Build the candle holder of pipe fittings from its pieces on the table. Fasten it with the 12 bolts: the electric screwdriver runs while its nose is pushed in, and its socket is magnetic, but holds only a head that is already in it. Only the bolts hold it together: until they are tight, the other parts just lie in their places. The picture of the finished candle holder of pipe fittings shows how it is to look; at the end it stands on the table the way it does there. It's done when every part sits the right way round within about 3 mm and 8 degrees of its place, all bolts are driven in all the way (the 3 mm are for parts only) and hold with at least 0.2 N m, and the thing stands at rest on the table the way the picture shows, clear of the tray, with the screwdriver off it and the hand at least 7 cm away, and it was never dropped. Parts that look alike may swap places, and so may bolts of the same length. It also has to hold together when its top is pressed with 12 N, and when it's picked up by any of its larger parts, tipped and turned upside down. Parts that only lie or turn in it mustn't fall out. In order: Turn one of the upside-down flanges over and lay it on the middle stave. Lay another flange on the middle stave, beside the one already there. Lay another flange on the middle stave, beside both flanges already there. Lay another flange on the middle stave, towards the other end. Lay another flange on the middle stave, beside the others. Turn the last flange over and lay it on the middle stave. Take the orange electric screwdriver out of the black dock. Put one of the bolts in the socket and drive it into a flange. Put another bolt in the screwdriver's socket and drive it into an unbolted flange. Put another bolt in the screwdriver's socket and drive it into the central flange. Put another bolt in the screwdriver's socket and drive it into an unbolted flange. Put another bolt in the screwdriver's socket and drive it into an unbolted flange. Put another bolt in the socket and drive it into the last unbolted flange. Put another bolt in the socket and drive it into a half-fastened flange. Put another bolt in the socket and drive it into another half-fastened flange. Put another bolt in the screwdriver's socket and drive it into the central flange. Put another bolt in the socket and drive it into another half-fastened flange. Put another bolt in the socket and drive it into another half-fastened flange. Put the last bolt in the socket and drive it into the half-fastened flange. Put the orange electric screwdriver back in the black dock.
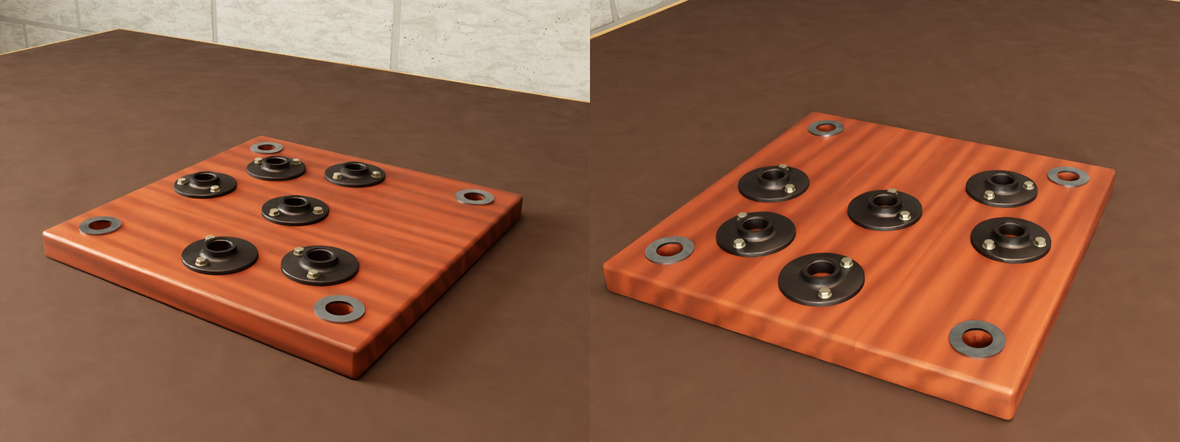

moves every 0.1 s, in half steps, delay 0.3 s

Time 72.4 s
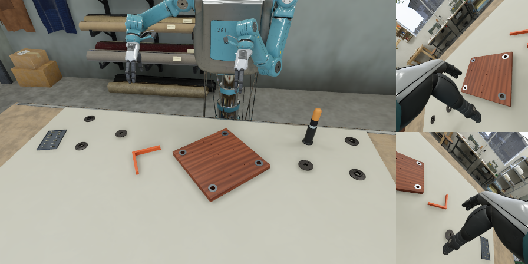C539 R428625503500600499482499402096t515488623i521606624m504606625e415596596 L540627479500600500518500598096t515512623i521394624m504394625e586632529

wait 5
L500504494499502497500
L497514482497508495500e518498489
L495530469494514492500e538496478
L499546456494518492500e555494471
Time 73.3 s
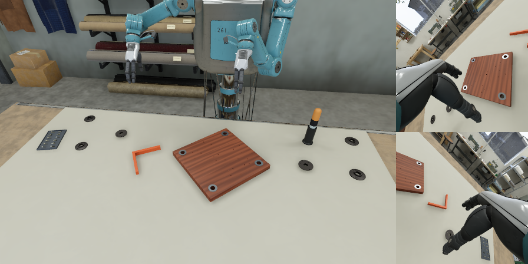C539 R428625503500600499482499402096t515488623i521606624m504606625e415596596 L540627479500600500518500598096t515512623i521394624m504394625e586632530

L507560444495520490500e568488465
L519574433497520489500e581480460
L540588426501518490500e592472460
L567594420506512495500e602462461
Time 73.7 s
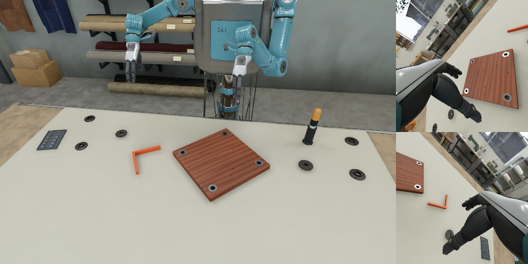C539 R427625503500600499482499402096t515488623i521606624m504606625e415596596 L539633473505600497527502596096t515512623i521394624m504394625e593631525

L595594417509504499500e607454464
L623584415510496503500e607446473
L646568416508486507500e604440482
L662546418505478510500e597436491
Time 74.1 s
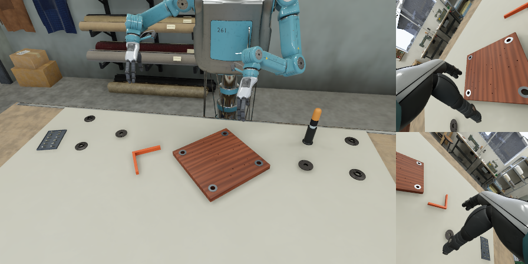C539 R427625503500600499482499402096t515488623i521606624m504606625e415596596 L547651457513599496539499592096t515512623i521394624m504394625e611625516

L666526426500474513500e587438498
L658508436496472511500e572444504
L639494449495474511500e557452505
L610488463493478508500
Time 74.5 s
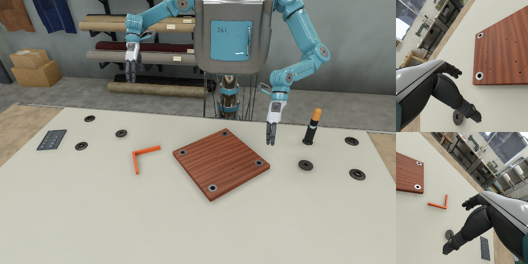C539 R428625503500600499482499402096t515488623i521606624m504606625e415596596 L576666439510599503531494595096t515512623i521394624m504394625e632612511

L574490477494484505500e527476506
L535496490
L510498495499498502500
hold
